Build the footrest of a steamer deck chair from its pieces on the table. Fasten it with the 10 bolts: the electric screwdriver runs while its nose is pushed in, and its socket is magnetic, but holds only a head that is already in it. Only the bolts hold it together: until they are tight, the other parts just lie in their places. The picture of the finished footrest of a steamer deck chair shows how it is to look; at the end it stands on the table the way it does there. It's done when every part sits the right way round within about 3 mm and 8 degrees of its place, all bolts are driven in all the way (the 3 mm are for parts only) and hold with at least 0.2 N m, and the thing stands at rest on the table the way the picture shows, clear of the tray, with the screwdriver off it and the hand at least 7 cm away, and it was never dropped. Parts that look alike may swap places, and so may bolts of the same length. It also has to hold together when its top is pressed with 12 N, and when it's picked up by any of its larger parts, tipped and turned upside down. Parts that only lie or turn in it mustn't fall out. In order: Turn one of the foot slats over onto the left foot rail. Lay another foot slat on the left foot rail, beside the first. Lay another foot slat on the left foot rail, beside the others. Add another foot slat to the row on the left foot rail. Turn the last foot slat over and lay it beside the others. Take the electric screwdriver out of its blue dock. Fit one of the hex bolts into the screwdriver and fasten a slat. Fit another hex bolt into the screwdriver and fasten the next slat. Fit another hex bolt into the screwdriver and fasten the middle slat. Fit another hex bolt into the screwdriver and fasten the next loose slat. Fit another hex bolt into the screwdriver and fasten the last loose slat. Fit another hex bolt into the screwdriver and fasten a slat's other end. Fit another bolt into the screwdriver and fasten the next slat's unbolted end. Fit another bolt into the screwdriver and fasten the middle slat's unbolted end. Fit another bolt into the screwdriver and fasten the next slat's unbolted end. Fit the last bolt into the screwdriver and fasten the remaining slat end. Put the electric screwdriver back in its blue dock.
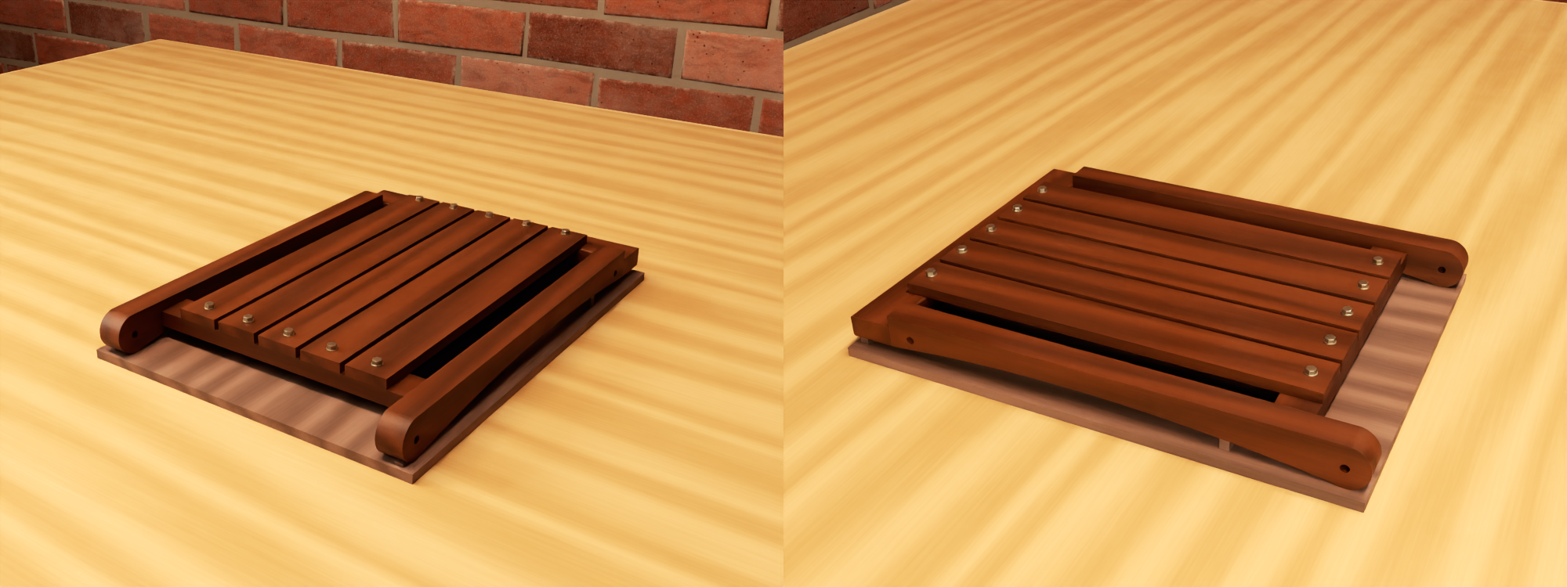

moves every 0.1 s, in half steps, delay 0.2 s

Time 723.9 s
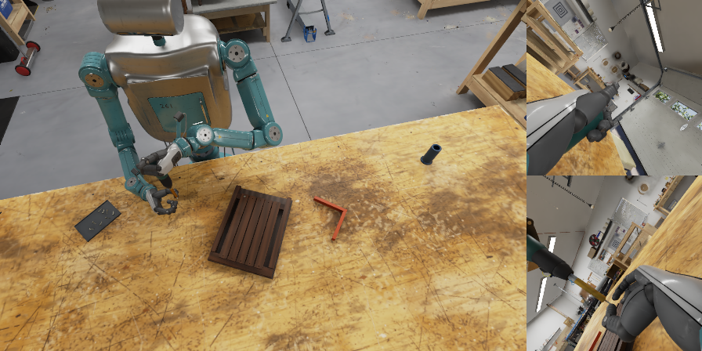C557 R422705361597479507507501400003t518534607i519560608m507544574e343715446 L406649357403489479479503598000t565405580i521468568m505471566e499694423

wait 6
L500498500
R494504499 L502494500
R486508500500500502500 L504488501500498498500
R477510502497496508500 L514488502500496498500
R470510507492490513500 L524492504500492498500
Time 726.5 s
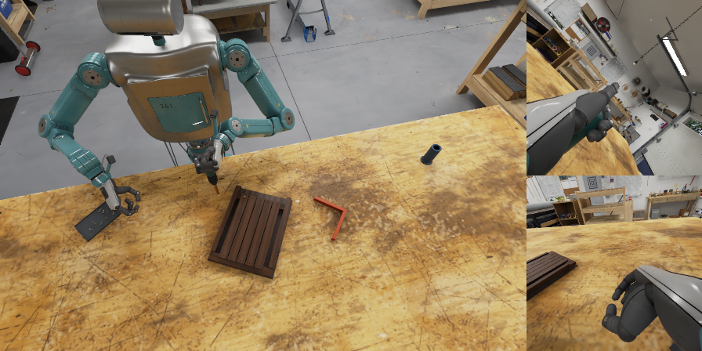C557 R379716361563577510491519402003t518534607i519560608m507544574e297685429 L444659361417489446445504583000t565405580i521468568m505471566e514702453

R419526489511550534500 L554518507500484500500e507504544
R422528493509550534500 L552518506500484500500
R425530498507550534500 L552518506500484498500
R429532502505552531500 L554520507500484498500e503502541
R432534505503552529500 L552520506500486500500
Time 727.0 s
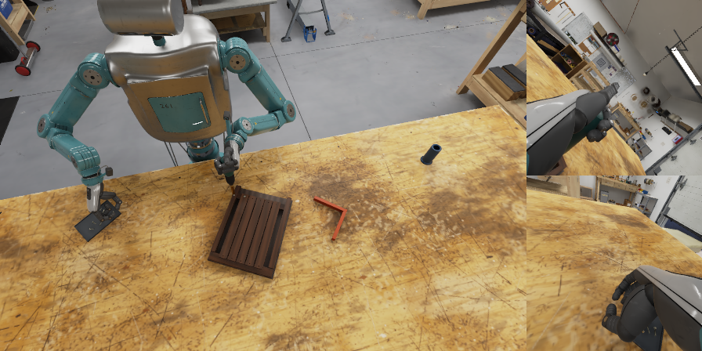C557 R357723357536593494444517419003t518534607i519560608m507544574e299686428 L459664362425489435434505575000t565405580i521468568m505471566e515704465

R440536504504546527500 L548522506500486500500
R453538504504538523500 L542522505500488498500
R467538503502526514500 L532524505500490498500
R481534503501516508500 L522524504500492500500
R491526503501508504500 L512518502
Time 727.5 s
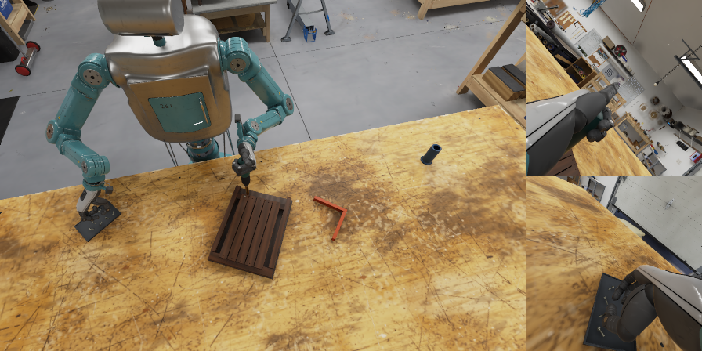C557 R340732357510599487414502449003t518534607i519560608m507544574e304692427 L472670363433489427426506567000t565405580i521468568m505471565e513705475

R498518502 L504510499
L500506498
L498502500502500498500
R500500500
hold
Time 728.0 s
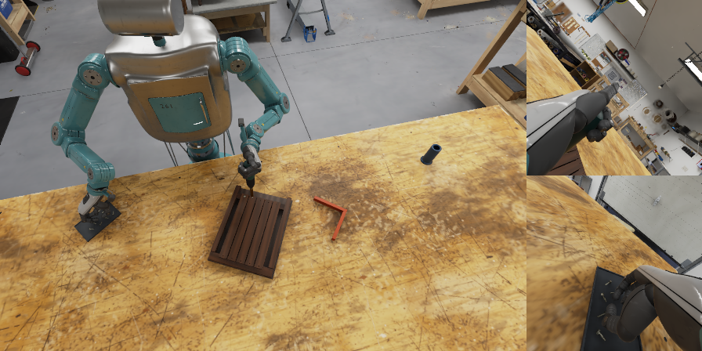C557 R338737358507599487411500454003t518534607i519560608m507544574e305693428 L474674363435488425424505565000t565405580i521468568m505471565e511707478

L500498500
hold
hold
hold
hold
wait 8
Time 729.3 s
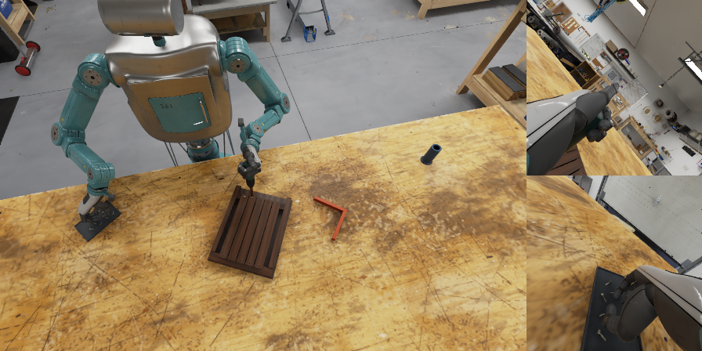C557 R338737358507599487411500454003t518534607i519560608m507544574e305693428 L474674363435489425424505565000t565405580i521468568m505471565e511706477

hold
hold
hold
hold
hold
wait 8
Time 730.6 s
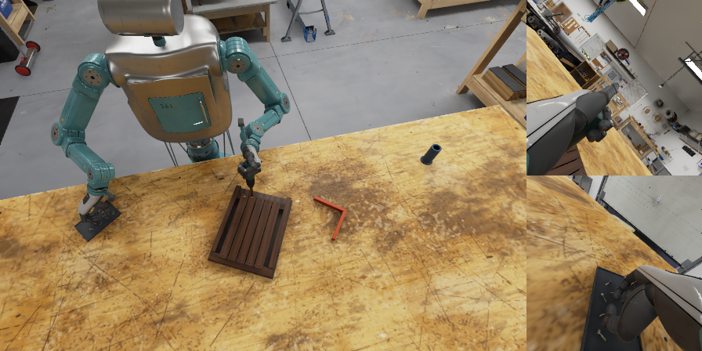C557 R338737358507599487411500454003t518534607i519560608m507544574e305693428 L474674363435489425424505565000t565405580i521468568m505471565e511706477

hold
hold
hold
hold
hold
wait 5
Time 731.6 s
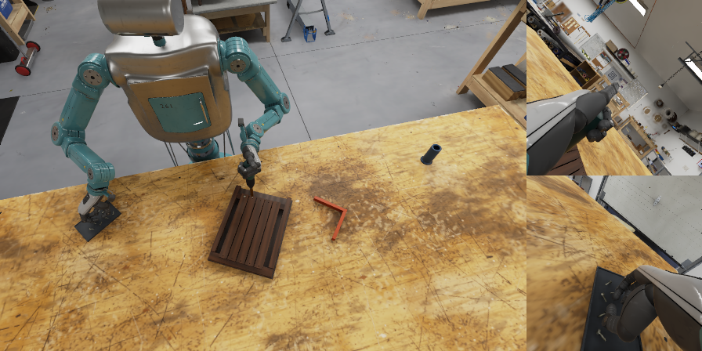C557 R338737358507599487411500454003t518534607i519560608m507544574e305693428 L474674363435489425424505565000t565405580i521468568m505471565e511706477

hold
hold
hold
hold
hold
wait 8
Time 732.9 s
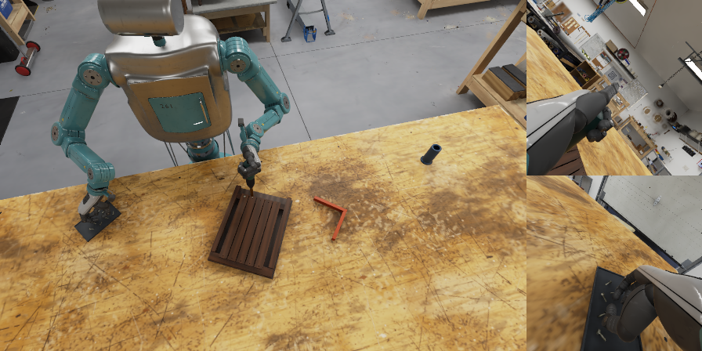C557 R338737358507599487411500454003t518534607i519560608m507544574e305693428 L474674363435489425424505565000t565405580i521468568m505471565e511706477

hold
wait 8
L500502500
L498504500
L498504500502500500500
L498504500e502498500
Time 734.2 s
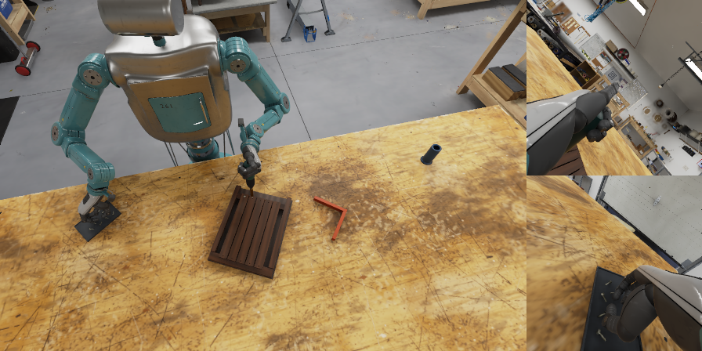C557 R338737358507599487411500454003t518534607i519560608m507544574e305693428 L474674363435489425424505565000t565405580i521468568m505471565e511707478

L500504500
L500504500
L500506500
L500506500
L500506500
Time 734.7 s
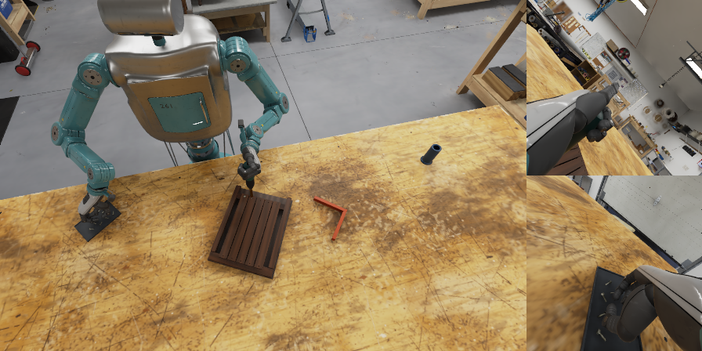C557 R338737358507599487411500454003t518534607i519560608m507544574e305693428 L474676363435489425424505565000t565405580i521468568m505471565e510707478

L500508500
hold
hold
L500500500
hold
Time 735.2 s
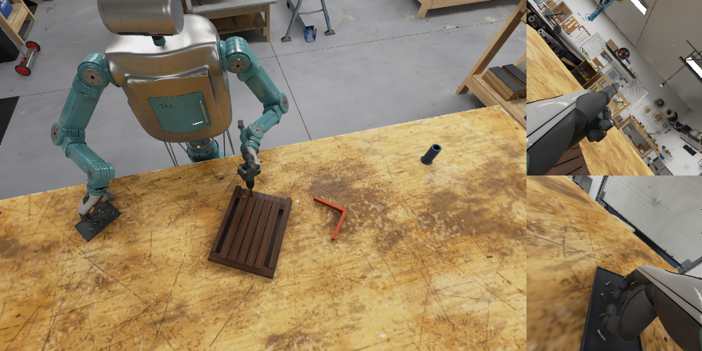C557 R338737358507599487411500454003t518534607i519560608m507544574e305693428 L474676363435489425424505565000t565405580i522468568m505471566e510707478

L500502498500500500500
hold
L502502500
hold
hold
hold
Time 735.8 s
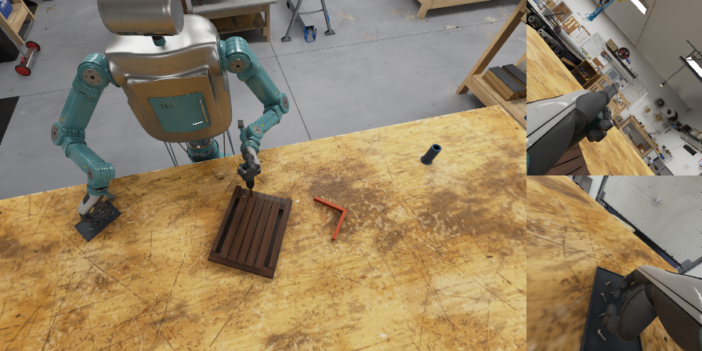C557 R338737358507599487411500454003t518534607i519560608m507544574e305693428 L474676363435490425424505565000t565405580i522468568m505471566e510707478

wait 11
L500498500
L500496500
L500494500
L500494500
hold
hold
hold
hold
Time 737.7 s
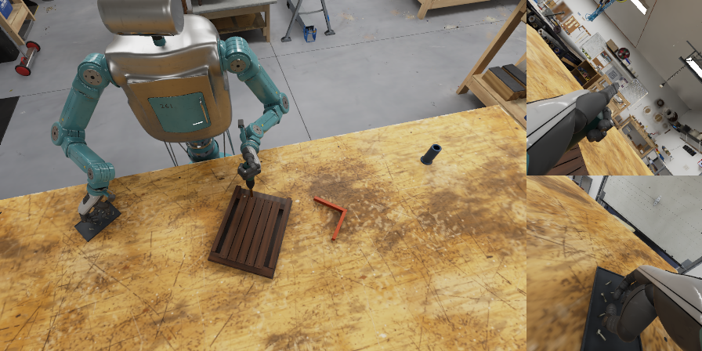C557 R338737358507599487411500454003t518534607i519560608m507544574e305693428 L474675363435489425424505565000t565405580i522468568m505471565e510707478

hold
hold
hold
hold
hold
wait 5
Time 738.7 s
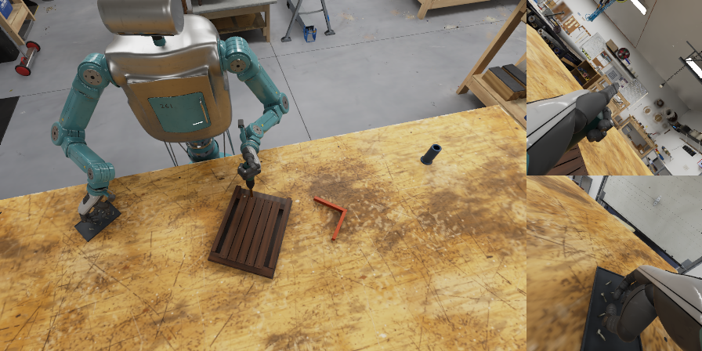C557 R338737358507599487411500454003t518534607i519560608m507544574e305693428 L474675363435489425424505565000t565405580i522468568m505471565e510707478

hold
hold
hold
hold
hold
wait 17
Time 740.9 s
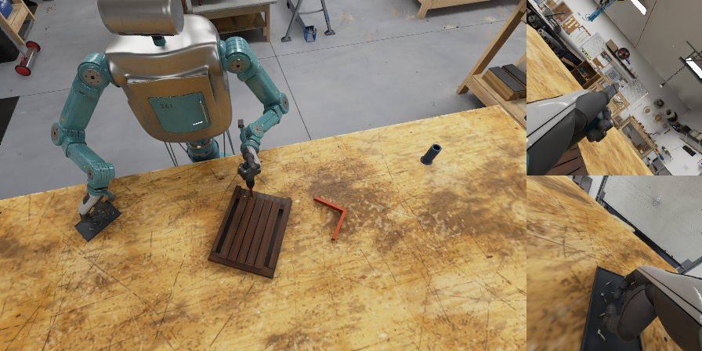C557 R338737358507599487411500454003t518534607i519560608m507544574e305693428 L474675363435489425424505565000t565405580i522468568m505471565e510707478

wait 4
L500498500
L500496498
hold
hold
L500502500
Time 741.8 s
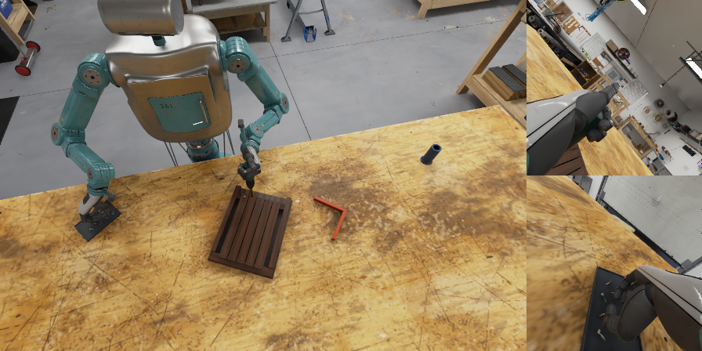C557 R338737358507599487411500454003t518534607i519560608m507544574e305693428 L474675363435489425424505565000t565405580i522468568m505471565e510707478

hold
L500504500
L500506500
L500506500
L500506502
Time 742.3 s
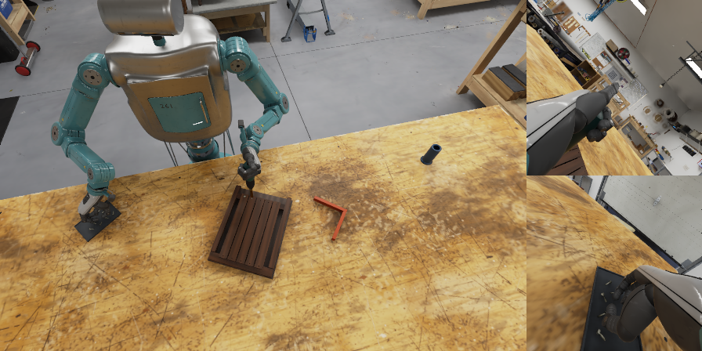C557 R338737358507599487411500454003t518534607i519560608m507544574e305693428 L474675363435489425424505565000t565405580i522468568m505471565e510707478

L500508500
hold
hold
L500498500
hold
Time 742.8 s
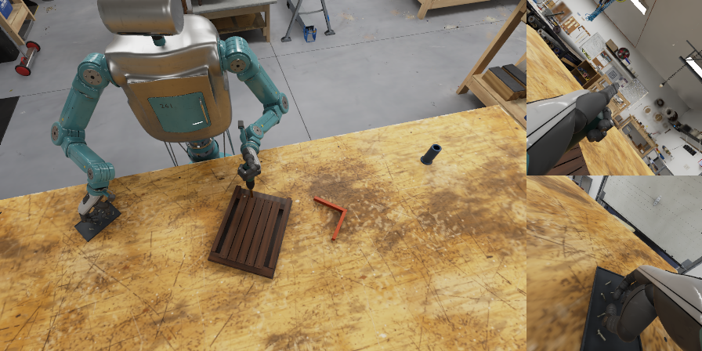C557 R338737358507599487411500454003t518534607i519560608m507544574e305693428 L474676363435490425424505565000t565405580i522468568m505471565e510707478

hold
L502502500
hold
hold
hold
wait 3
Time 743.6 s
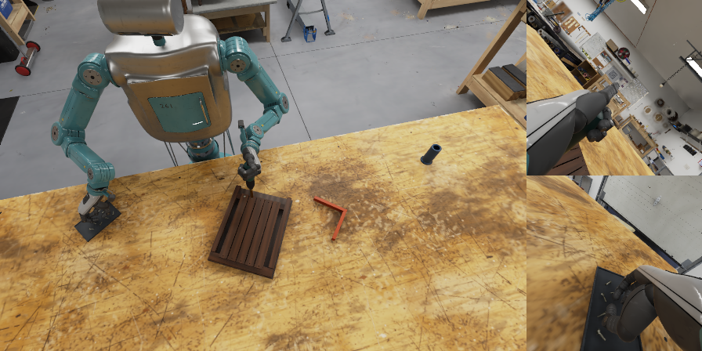C557 R338737358507599487411500454003t518534607i519560608m507544574e305693428 L474676363435490425424505565000t565405580i522468568m505471565e510707478

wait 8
L500500500
L500496500
L500494500
hold
L500494500
hold
hold
hold
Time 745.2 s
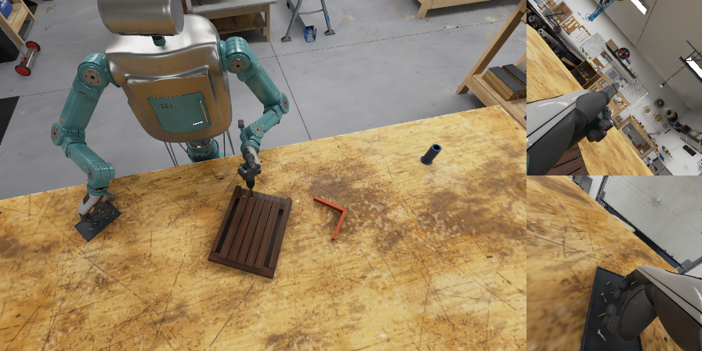C557 R338737358507599487411500454003t518534607i519560608m507544574e305693428 L474675363435489425424505565000t565405580i522468568m505471565e510707478

hold
hold
hold
hold
hold
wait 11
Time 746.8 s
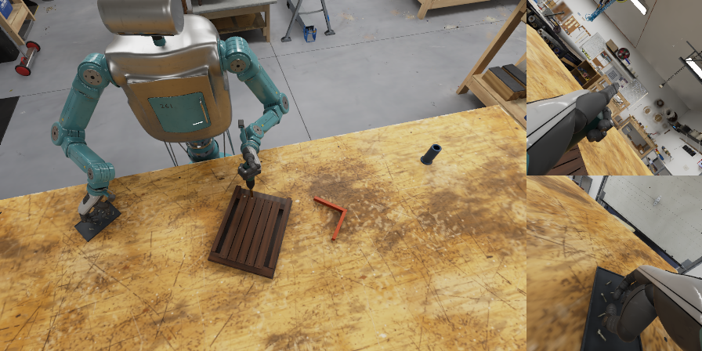C557 R338737358507599487411500454003t518534607i519560608m507544574e305693428 L474675363435489425424505565000t565405580i522468568m505471565e510707478

hold
hold
hold
hold
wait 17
L500498500
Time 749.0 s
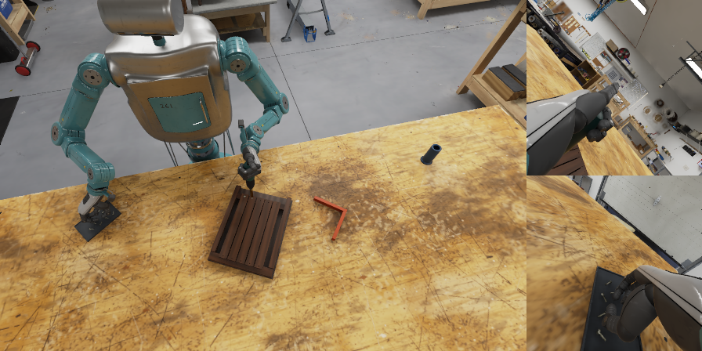C557 R338737358507599487411500454003t518534607i519560608m507544574e305693428 L474675363435489425424505565000t565405580i522468568m505471565e510707478

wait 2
L500500500
L500502500
L500504500
L500506500
L500506500
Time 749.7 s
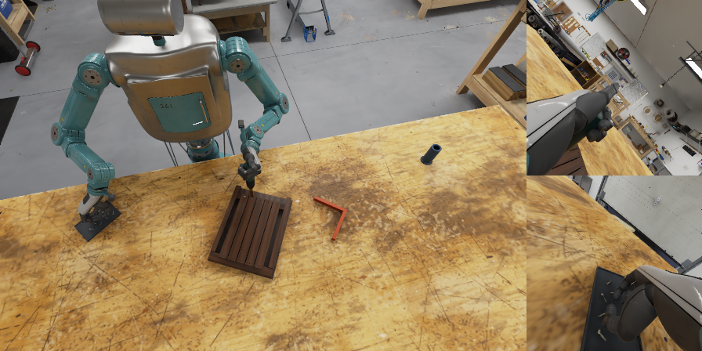C557 R338737358507599487411500454003t518534607i519560608m507544574e305693428 L474675363435489425424505565000t565405580i522468568m505471565e510707478

L500508500
L500508500
hold
hold
hold
hold
